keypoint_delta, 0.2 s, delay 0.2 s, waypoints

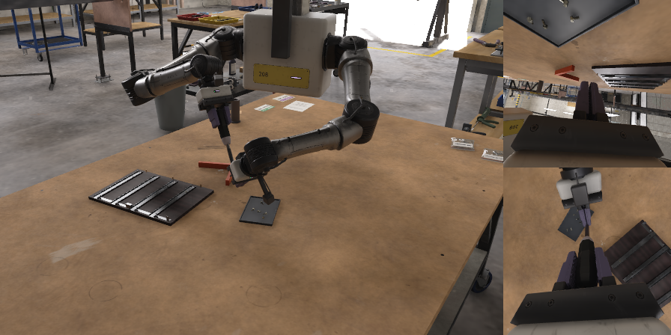R -81 464 1286, 28 81 -51, -87 0 -49, 27. L -26 604 1187, -34 72 60, -87 0 -49, 2. Base. Camera 705, 1 43 90, 100 -2 0

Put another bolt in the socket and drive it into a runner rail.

R501500499475500487522500514 L497492505510511491502511487 B500500500
